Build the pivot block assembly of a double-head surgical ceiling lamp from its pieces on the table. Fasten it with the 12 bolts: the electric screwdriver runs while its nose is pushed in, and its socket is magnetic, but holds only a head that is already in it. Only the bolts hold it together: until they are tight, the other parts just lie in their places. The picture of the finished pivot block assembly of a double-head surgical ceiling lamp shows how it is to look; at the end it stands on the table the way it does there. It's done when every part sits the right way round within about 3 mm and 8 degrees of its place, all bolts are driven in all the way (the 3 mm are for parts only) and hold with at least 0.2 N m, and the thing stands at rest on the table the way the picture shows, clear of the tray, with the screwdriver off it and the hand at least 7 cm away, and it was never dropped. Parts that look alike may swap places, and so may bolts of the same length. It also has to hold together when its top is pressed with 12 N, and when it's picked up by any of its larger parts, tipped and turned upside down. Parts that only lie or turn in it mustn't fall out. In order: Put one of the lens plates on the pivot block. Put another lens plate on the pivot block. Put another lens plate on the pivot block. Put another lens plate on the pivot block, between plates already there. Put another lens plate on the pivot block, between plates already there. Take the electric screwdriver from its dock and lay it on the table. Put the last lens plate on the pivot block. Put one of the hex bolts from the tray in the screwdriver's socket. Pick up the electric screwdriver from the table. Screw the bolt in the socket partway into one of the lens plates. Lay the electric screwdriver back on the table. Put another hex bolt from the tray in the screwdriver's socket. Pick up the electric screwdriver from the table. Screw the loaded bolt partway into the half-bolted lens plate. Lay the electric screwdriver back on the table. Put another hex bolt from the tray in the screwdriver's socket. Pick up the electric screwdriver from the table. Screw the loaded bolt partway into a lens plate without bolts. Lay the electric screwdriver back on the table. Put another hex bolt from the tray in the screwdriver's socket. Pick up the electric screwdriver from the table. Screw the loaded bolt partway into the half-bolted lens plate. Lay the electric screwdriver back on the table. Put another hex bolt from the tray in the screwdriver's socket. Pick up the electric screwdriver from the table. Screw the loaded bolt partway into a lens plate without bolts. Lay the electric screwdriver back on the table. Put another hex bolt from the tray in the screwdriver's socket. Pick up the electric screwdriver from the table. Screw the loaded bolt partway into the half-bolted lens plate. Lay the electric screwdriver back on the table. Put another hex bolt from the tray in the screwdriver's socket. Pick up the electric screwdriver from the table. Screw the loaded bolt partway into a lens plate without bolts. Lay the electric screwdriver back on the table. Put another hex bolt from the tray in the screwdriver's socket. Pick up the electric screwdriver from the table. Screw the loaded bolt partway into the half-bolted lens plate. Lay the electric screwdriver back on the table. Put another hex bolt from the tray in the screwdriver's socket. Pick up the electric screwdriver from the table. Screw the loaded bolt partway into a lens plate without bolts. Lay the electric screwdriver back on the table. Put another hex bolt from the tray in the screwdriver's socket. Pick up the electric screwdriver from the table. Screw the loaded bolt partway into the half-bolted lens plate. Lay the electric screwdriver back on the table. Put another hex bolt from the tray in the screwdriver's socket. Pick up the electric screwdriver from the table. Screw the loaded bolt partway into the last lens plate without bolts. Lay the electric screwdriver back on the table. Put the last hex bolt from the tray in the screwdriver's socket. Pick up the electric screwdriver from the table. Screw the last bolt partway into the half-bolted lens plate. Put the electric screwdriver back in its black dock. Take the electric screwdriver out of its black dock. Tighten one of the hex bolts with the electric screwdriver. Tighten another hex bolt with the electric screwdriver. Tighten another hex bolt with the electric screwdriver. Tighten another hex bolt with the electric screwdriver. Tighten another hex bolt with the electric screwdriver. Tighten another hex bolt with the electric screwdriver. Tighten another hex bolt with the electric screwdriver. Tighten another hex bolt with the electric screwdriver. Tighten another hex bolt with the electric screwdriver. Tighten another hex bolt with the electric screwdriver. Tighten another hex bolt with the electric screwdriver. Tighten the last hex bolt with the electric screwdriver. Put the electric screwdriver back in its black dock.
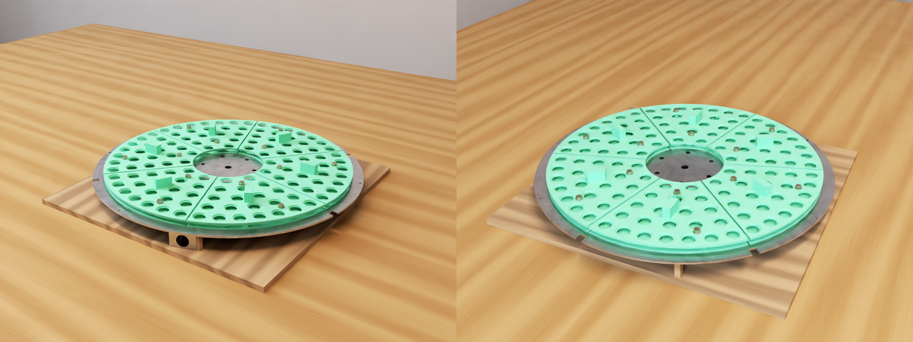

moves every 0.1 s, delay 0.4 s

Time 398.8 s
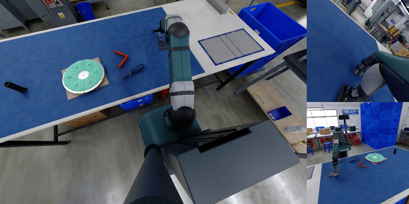C569 R516663469499600505495495600039t515513624i521565625m505570625e526577357

R501504489500500500500i500495500m500495500
R500504487i500495500m500495500
R501504486t500497501i500494500m500495500
R502504487m500495500
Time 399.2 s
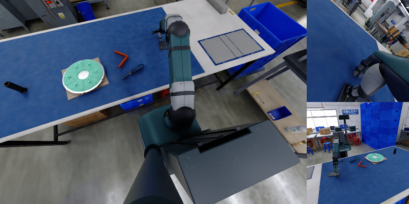C569 R516663467500600505494495600031t515516624i521559625m505564625e526575356

R503504488m500495500
R503505488t500502500m500499499
R504506486t501514499i500491497m500495498
R505506485t501515498
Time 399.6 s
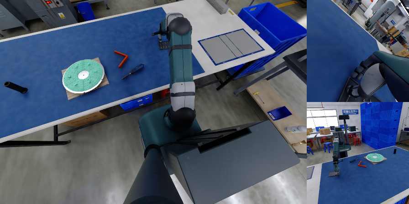C569 R516663463500600505495495600024t515517624i521553626m505558626e526570354

R505506485498501500500t501512498i499488496m500491497
R506505486t500507499i498490496
R506506486498501500500t500504499i498491496
R506505489t500504499i499491496m500493497
